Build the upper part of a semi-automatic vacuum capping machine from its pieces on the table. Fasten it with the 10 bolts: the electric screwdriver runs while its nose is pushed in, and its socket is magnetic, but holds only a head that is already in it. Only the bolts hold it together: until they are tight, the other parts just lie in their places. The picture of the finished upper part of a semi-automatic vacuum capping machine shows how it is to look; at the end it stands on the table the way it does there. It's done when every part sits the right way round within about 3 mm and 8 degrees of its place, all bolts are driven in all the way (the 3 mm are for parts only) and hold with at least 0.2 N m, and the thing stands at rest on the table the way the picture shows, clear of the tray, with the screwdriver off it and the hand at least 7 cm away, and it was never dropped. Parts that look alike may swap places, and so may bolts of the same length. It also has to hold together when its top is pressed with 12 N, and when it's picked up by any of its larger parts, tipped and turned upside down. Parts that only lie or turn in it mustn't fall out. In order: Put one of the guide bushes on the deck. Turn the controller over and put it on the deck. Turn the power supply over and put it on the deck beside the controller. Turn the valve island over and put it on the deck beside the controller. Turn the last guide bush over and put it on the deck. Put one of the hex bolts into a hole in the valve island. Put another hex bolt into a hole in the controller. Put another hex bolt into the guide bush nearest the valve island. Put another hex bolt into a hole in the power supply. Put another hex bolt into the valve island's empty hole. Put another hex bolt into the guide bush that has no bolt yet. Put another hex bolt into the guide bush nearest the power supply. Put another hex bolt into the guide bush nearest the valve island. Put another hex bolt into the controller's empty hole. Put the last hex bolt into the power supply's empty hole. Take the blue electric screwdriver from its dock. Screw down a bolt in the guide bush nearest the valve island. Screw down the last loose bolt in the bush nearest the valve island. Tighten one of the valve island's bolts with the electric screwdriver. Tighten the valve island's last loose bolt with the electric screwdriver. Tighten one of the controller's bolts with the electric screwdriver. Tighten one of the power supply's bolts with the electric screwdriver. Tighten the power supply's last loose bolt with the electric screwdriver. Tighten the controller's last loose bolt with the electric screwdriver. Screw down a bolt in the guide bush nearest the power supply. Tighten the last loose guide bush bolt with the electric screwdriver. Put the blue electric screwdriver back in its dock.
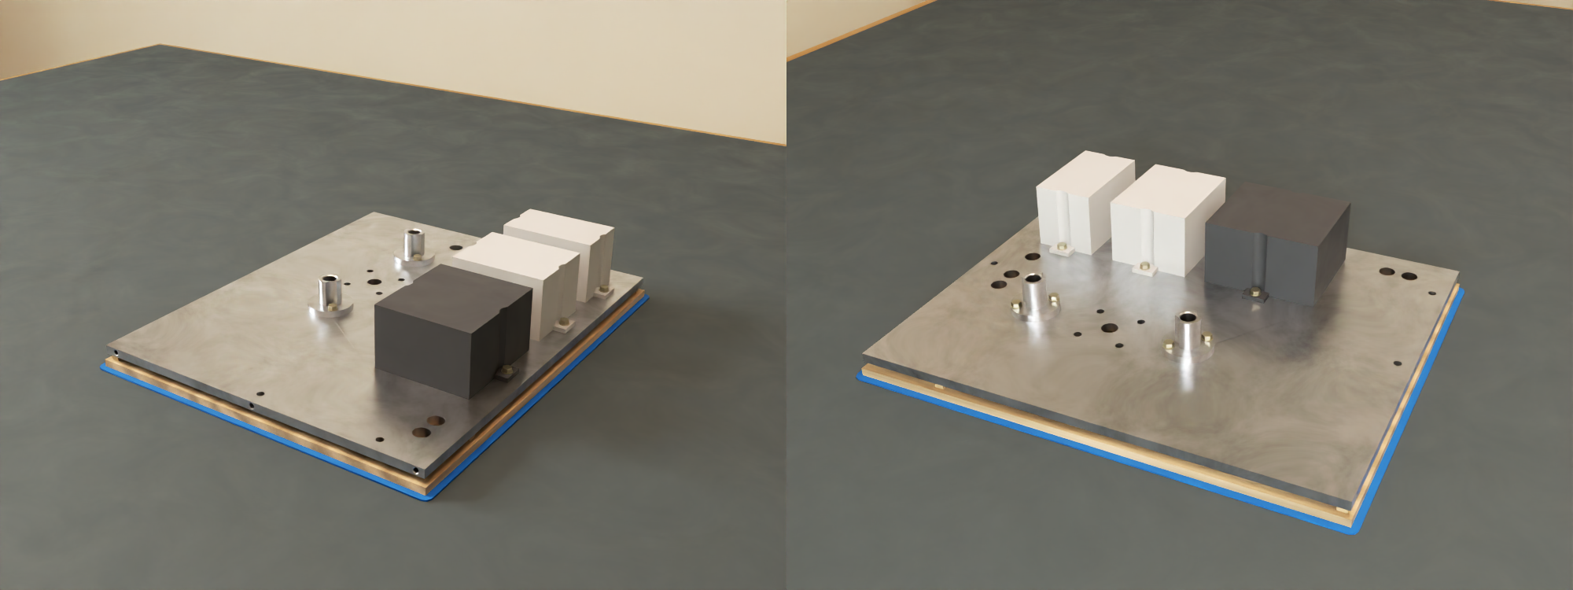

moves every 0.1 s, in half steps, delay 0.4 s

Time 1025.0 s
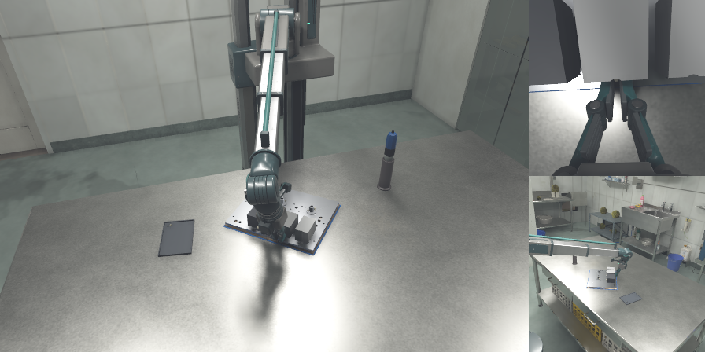C535 R501699464516594529589499454007e494641472

hold
hold
hold
hold
hold
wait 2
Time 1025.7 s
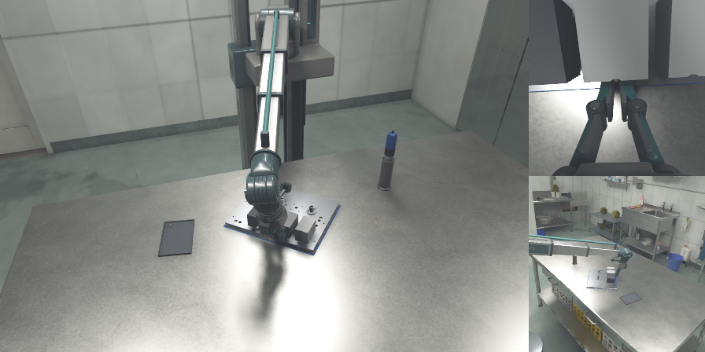C535 R501699464516594529589499454007e494641472

hold
hold
hold
hold
hold
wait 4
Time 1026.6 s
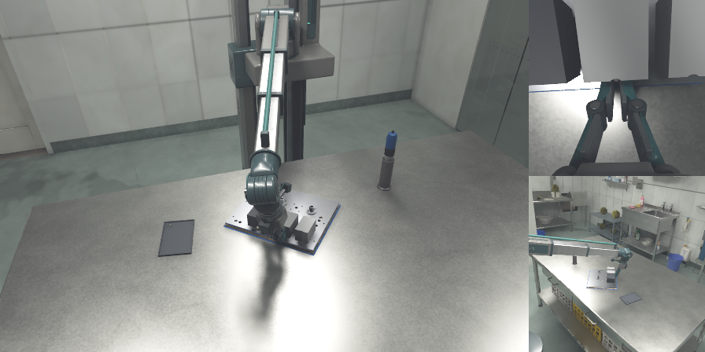C535 R501699464516594529589499454007e494641472

hold
hold
hold
hold
hold
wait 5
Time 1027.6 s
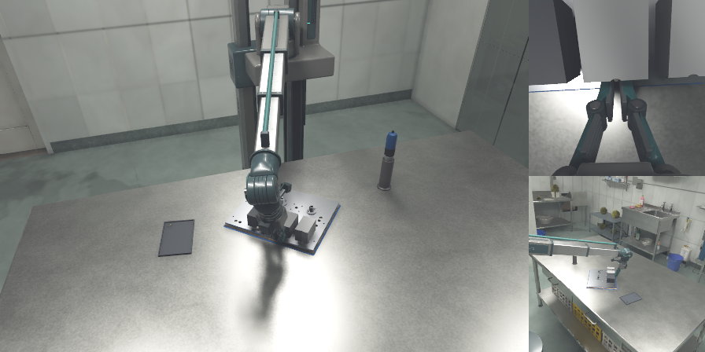C535 R501699464516594529589499454007e494641472

hold
hold
hold
hold
hold
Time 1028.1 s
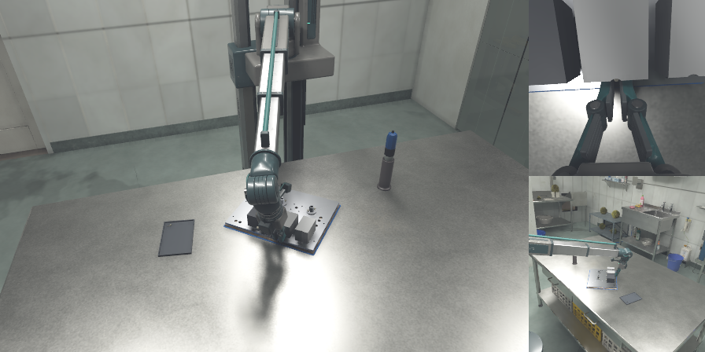C535 R501699464516594529589499454007e494641472

hold
hold
hold
hold
hold
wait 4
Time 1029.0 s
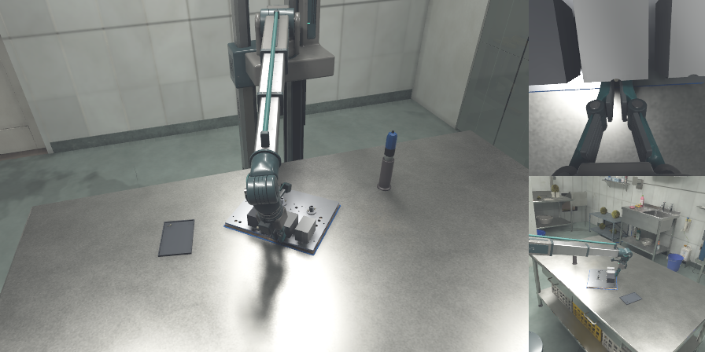C535 R501699464516594529589499454007e494641472

hold
hold
hold
hold
R498500501500500500505
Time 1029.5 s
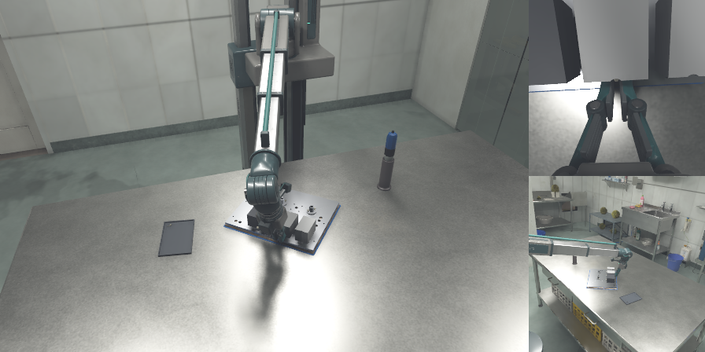C535 R501699464516594529589499454007e494641472

hold
hold
hold
R499490496500500500513
R494470489497502503500
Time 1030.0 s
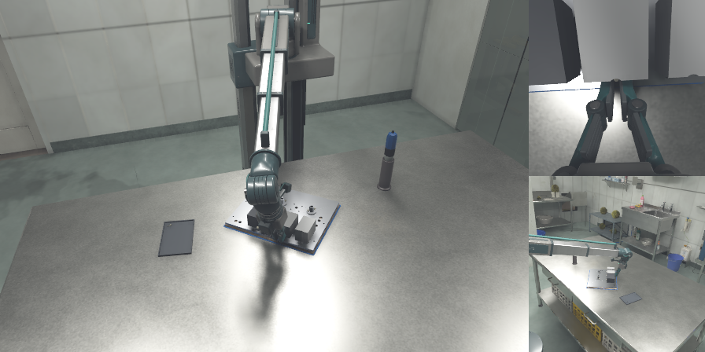C535 R501699464516594529589499454007e494641472

R480452486493506511500
R463442490488512519500
R446448495484518527500
R432460506481522532500
R427474510480522534500
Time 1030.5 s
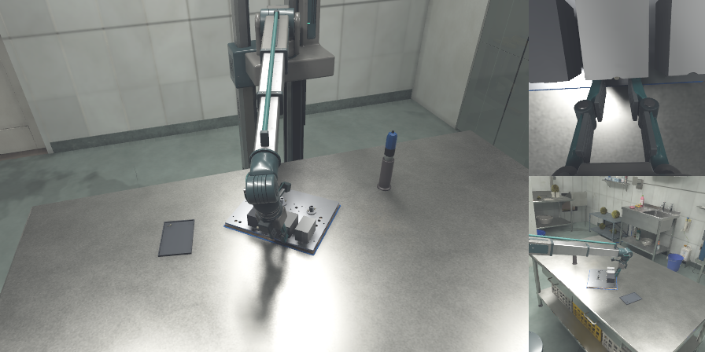C535 R501696463515595528589499454024e493638471

R426482517479524537500
R426490519479522537500
R429494520479522537500
R429496520479522537500
R431496522477522538500
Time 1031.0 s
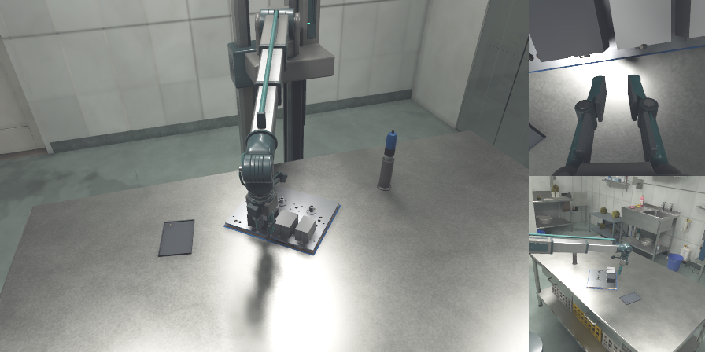C535 R489687463499599516581510442024e491628480

R430496524476520536500
R431498526474518536500
R431498526474518536500
R430496524473516537500
R428496525472514535500
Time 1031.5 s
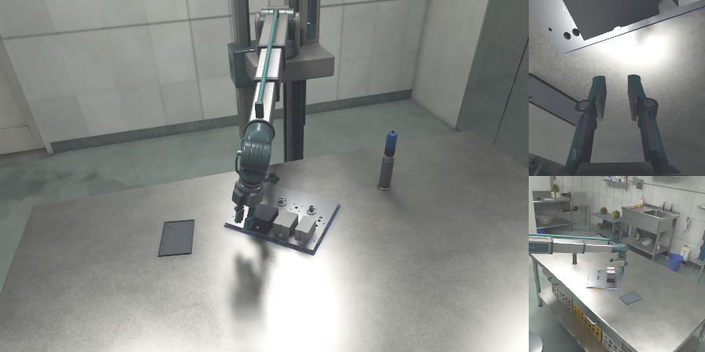C535 R474686468475597503566519428024e490629492

R424496526470512536500
R423498529470512536500
R419500530467510534500
R416502531467508534500
R407504532467506533500
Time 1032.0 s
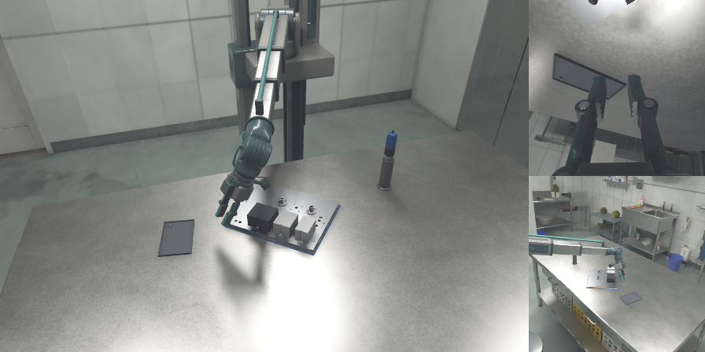C535 R460686473451586489552519417024e489634504

R401504532467504533500
R393508533468502530500
R395514534471500527500
R403524531476500523500
R422536527481498519500
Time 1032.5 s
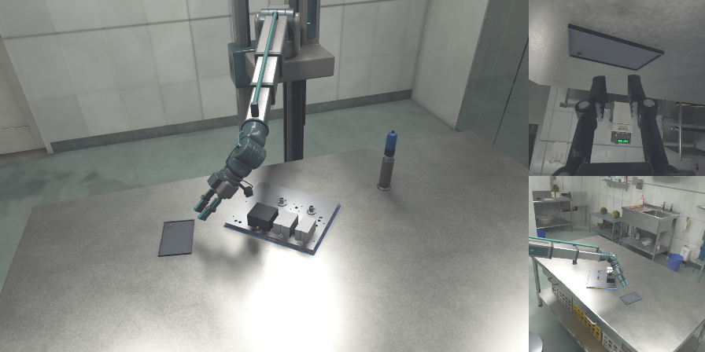C535 R442686479431568475542510410024e483643518

R443548518487496513500
R464552512492496509500
R481548507
R495536504
hold
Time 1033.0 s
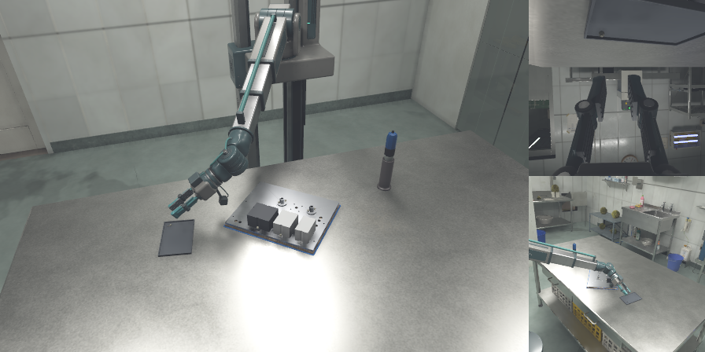C535 R422691485421549465541501409024e471656529

R501508502
R500502500
hold
hold
hold
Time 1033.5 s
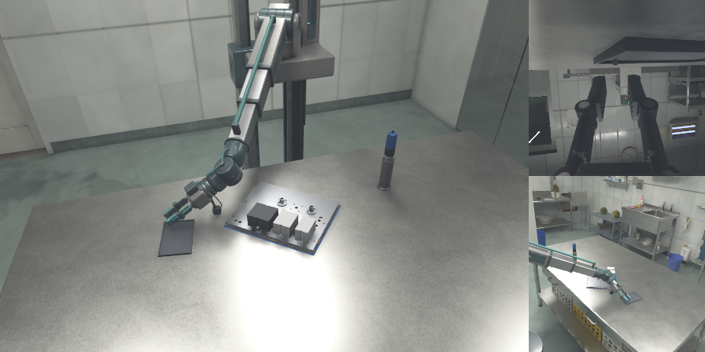C535 R419699486420546462543500410024e470663530

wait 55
R500502500500500500488
R501508502
R503514501
R503516501
R502514499
R500510500
hold
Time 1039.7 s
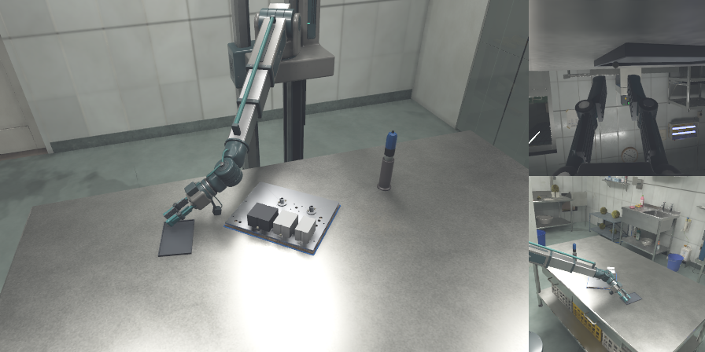C535 R419700487420546462543500410013e470664530

hold
hold
R500500500500500500496
hold
hold
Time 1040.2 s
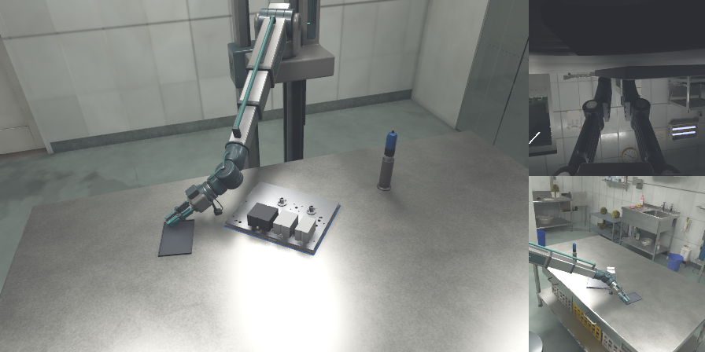C535 R419702487420546462543500410012e470666530

hold
hold
R501500496
hold
R502502493
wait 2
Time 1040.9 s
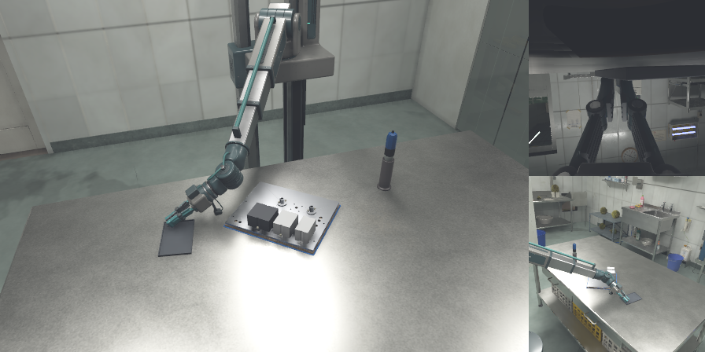C535 R419702487420546462543500410007e470666530

R499502498500500500505
hold
hold
R500500500
hold
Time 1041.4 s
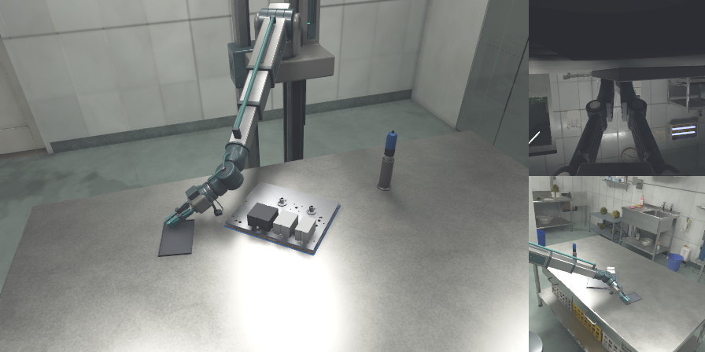C535 R419702486420546462543500410007e470666529

R500500500
R500504500
R499504498
R499504498
hold
hold
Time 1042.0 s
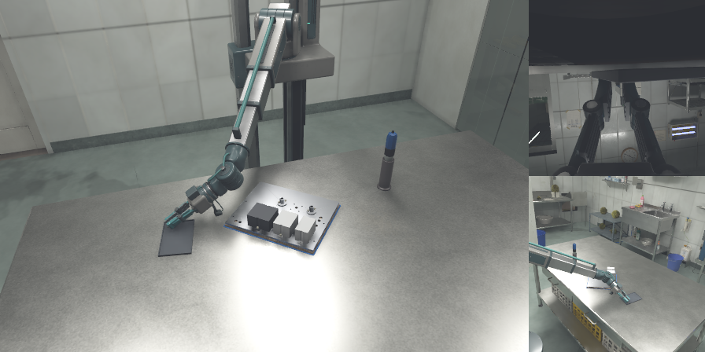C535 R419702486420546462543500410012e470666529

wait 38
R500502500500500500494
R500502500500500500494
R500502500500500500494
hold
R500494500501500497500
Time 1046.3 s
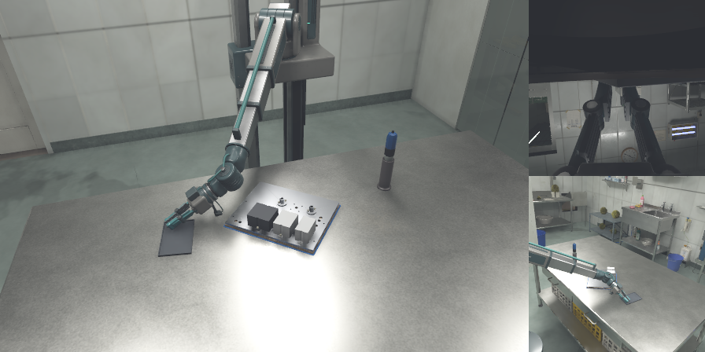C535 R419703485420546462543500410012e470666529

R502470499
R514446493503502497500
R543432483506502494500
R575434472511502488500
R600448464517502481500
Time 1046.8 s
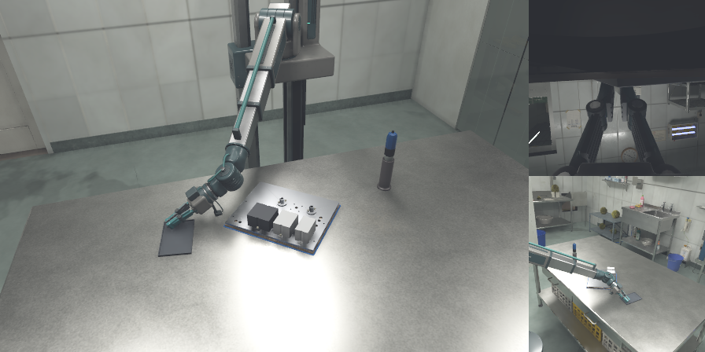C535 R419702485420547462543500410006e470665529

R613462459522500478500
R620474455529498473500
R621480452532496470500
R615488454533496467500
R608492457533494466500
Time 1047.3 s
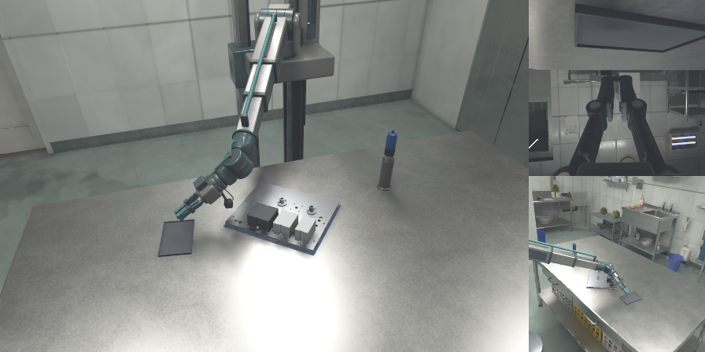C535 R434689480424557468542504409006e480650521

R600496459533492466500
R596496460532490464500
R593496464532488464500
R588498466530486464500
R583500469530484464500
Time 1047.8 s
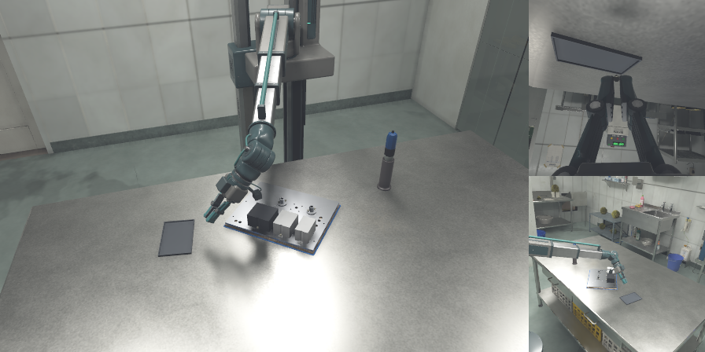C535 R457686471440578481547515413006e493637506

R581500472527482463500
R581502472526480464500
R581500472526480464500
R581500472526480464500
R581500472524478464500
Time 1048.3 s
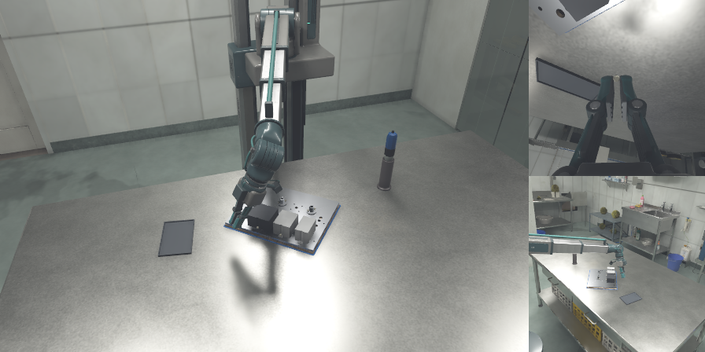C535 R475686464463593495560519422006e497630491

R584502473524478464500
R585504475522476465500
R586508474521476463500
R585514477519476464500
R581520483519476468500
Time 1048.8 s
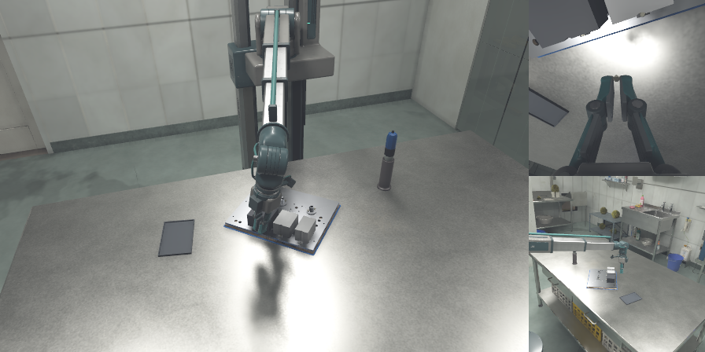C535 R492686458487599508575515436006e500627478

R573528490517478471500
R555534500515484476500
R537538510513488483500
R522538516509494489500
R514532516
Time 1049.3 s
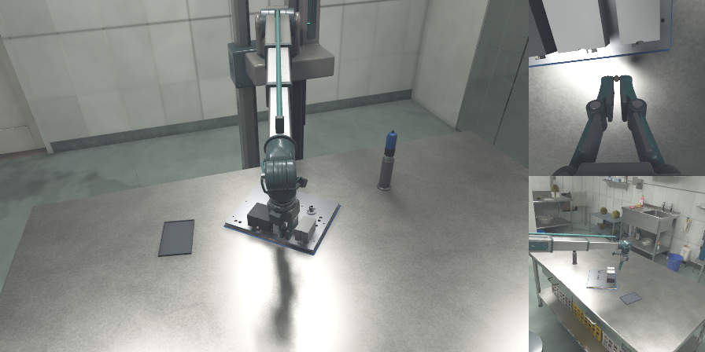C535 R509689454508597522587504451006e505631466

R508522510
hold
hold
hold
R500500500
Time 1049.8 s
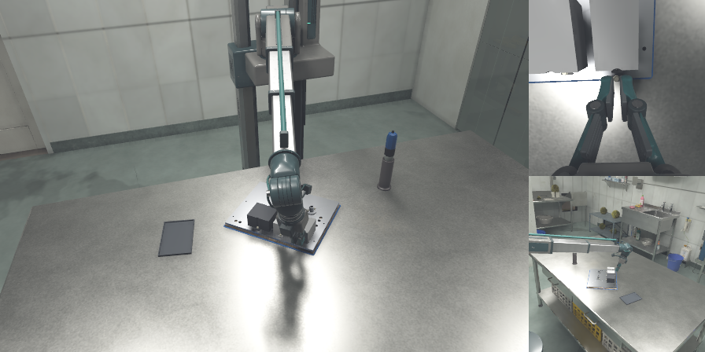C535 R515696456515595528590499456006e506638465

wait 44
R501502502
R501504504501500502500
R504506505503500501500
hold
hold
hold
hold
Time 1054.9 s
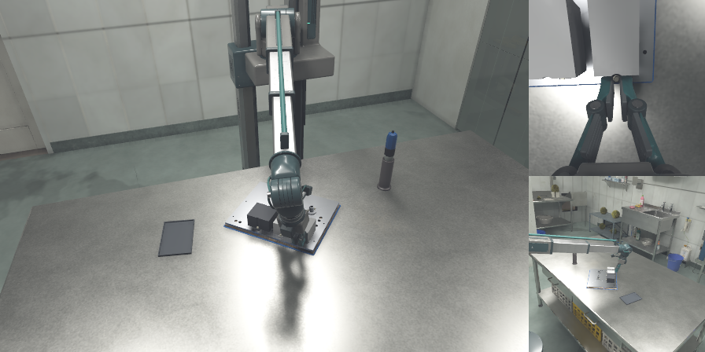C535 R515697457514595529590500456006e507639465

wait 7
R500502500
R500508500
R500512500
R500514500
R500510500
hold
hold
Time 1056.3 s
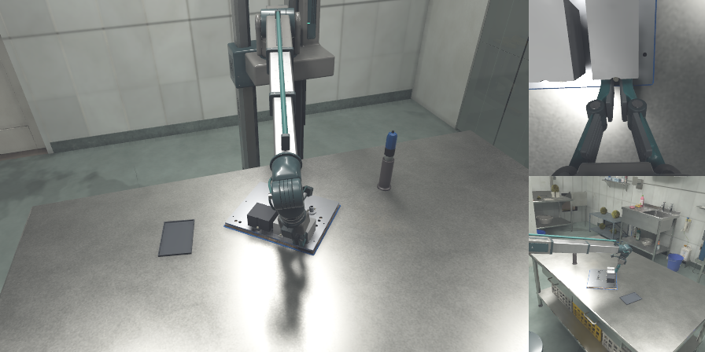C535 R515698457514595529590500456006e507640465

hold
hold
hold
hold
hold
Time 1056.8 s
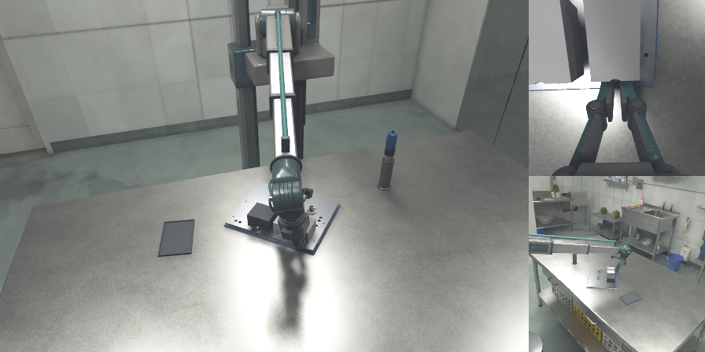C535 R515699457514595529590500456006e507642465

hold
hold
hold
hold
hold
hold
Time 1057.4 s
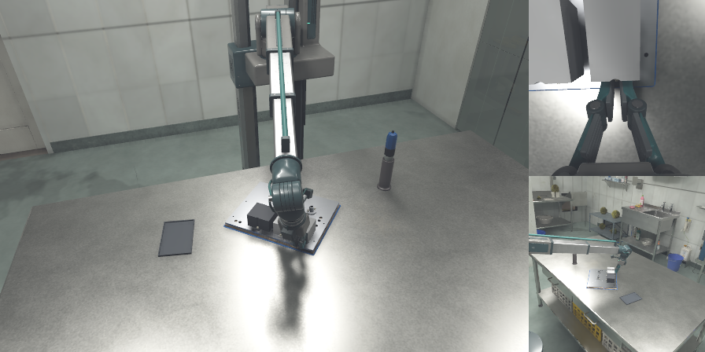C535 R515699457514595529590500456006e507642465

hold
hold
hold
hold
hold
hold
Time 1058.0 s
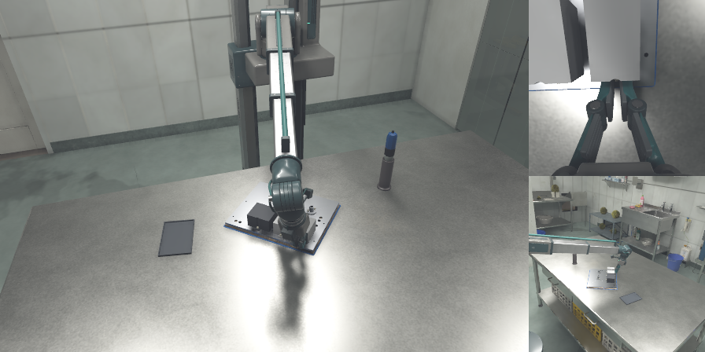C535 R515699457514595529590500456006e507642465

hold
hold
hold
hold
hold
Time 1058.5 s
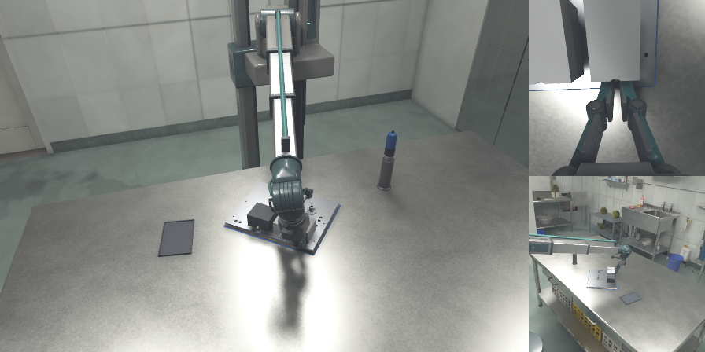C535 R515699457514595529590500456006e507642465

hold
hold
hold
hold
hold
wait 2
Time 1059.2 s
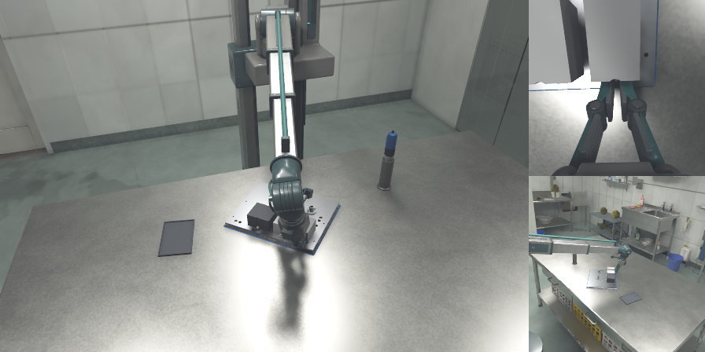C535 R515699457514595529590500456006e507642465

hold
hold
hold
hold
hold
hold
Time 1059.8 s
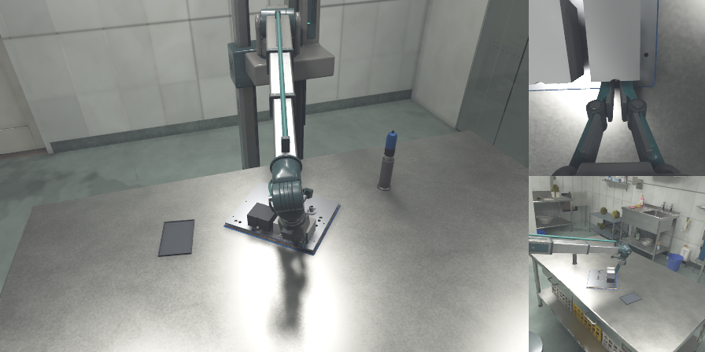C535 R515699457514595529590500456006e507642465

hold
hold
hold
hold
hold
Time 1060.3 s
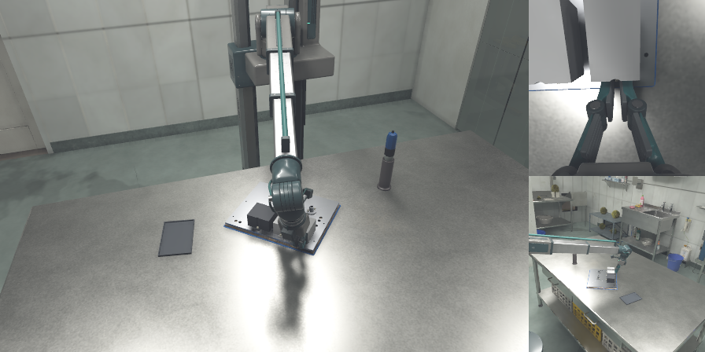C535 R515699457514595529590500456006e507642465

hold
hold
hold
hold
hold
hold
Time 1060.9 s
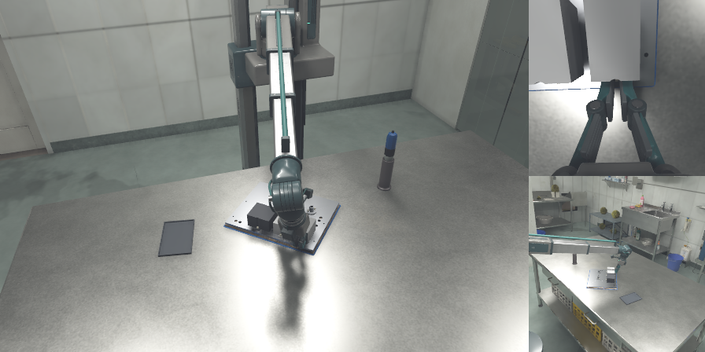C535 R515699457514595529590500456006e507642465

hold
hold
hold
hold
hold
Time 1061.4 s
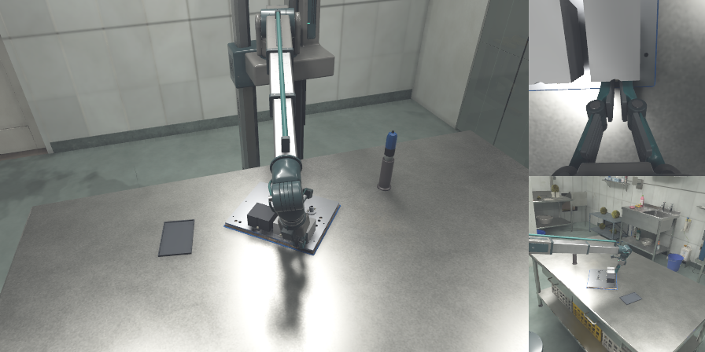C535 R515699457514595529590500456006e507642465

hold
hold
hold
hold
hold
hold
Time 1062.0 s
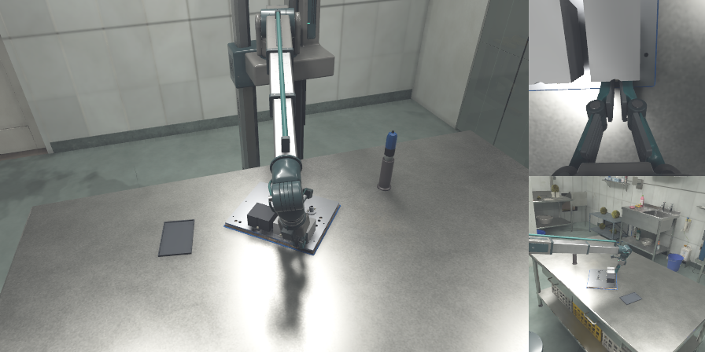C535 R515699457514595529590500456006e507642465

hold
hold
hold
hold
hold
hold
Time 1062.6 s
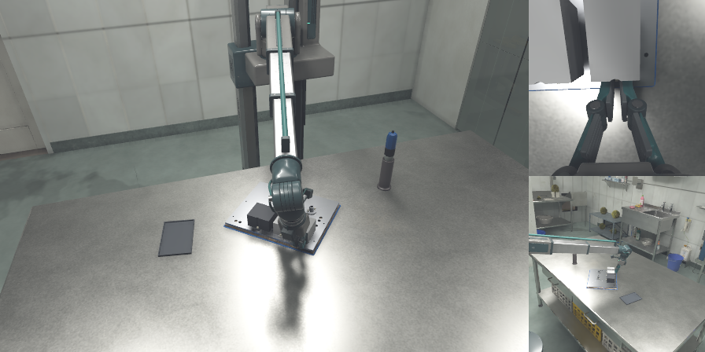C535 R515699457514595529590500456006e507642465

hold
hold
hold
hold
hold
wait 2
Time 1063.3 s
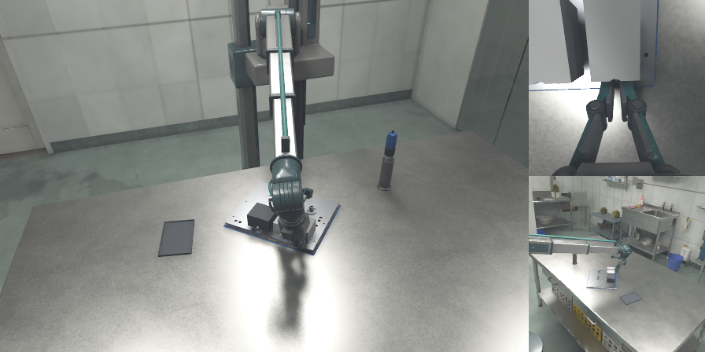C535 R515699457514595529590500456006e507642465

hold
hold
hold
hold
hold
hold
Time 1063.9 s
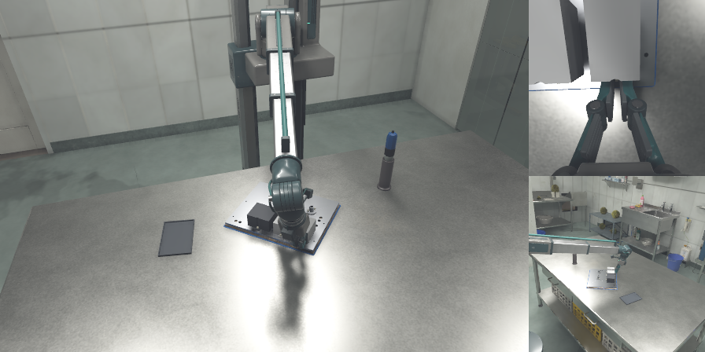C535 R515699457514595529590500456006e507642465

hold
hold
hold
hold
hold
hold
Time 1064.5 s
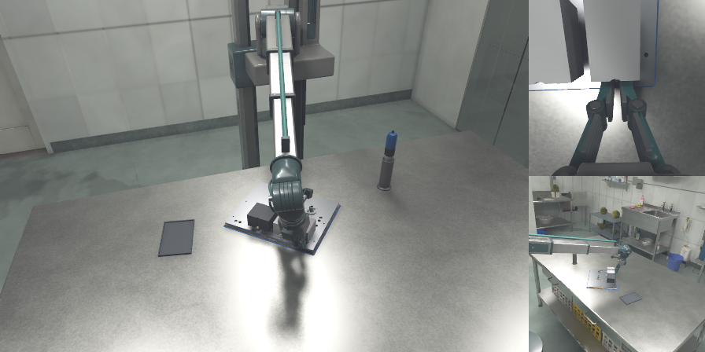C535 R515699457514595529590500456006e507642465

hold
hold
hold
hold
hold
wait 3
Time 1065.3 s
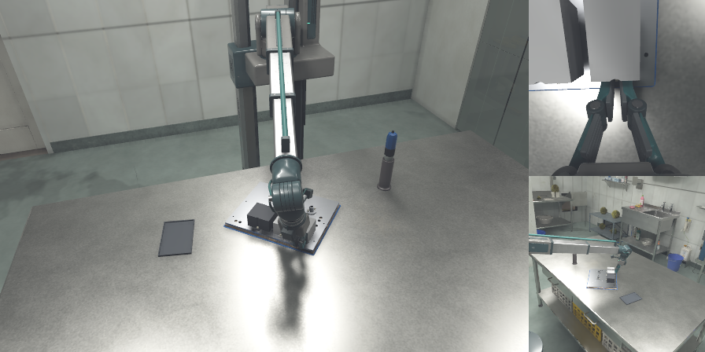C535 R515699457514595529590500456006e507642465

hold
hold
hold
hold
hold
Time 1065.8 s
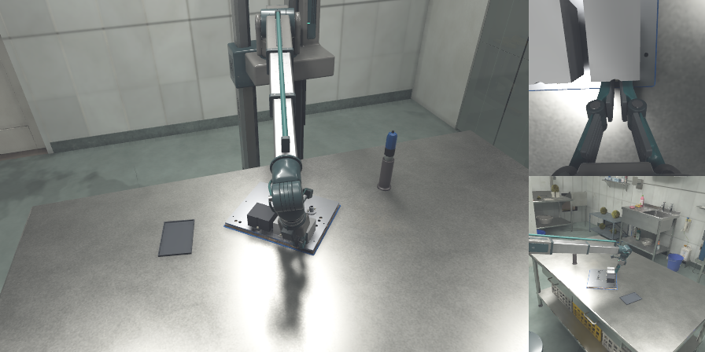C535 R515699457514595529590500456006e507642465

hold
R500500500500500500506
hold
hold
hold
R500500500500500500540
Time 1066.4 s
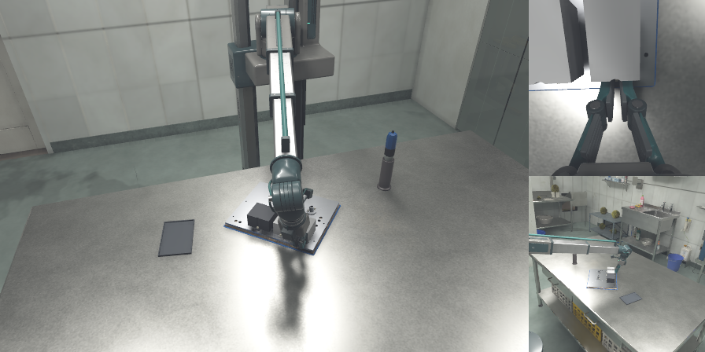C535 R515699457514595529590500456006e507642465

R498484494498500501540
R497462486498502501535
R511438471495506504500
R534424459494512506500
R566422465491516510500
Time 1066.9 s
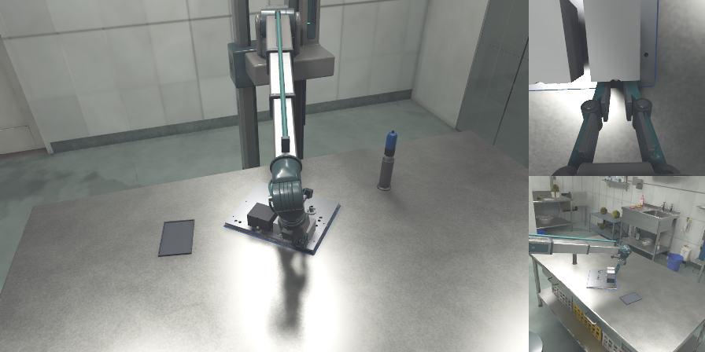C535 R515699457514595529590500456028e507641465

R594426485491520511500
R606434514490522514500
R611442540492524513500
R606450561492528513500
R600458576491530511500
